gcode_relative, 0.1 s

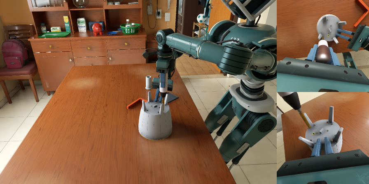R 472 76 156, 32 76 -56, 92 -38 1, 13. L 460 168 302, -1 0 -100, -38 -93 0, 36. Base. Camera 595 1004 716, -2 -88 -48, -100 3 -3

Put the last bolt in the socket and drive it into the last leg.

T2 G91 G1 X0.0 Y0.0 Z0.0 A0.0 B0.0 C0.0 S0.4
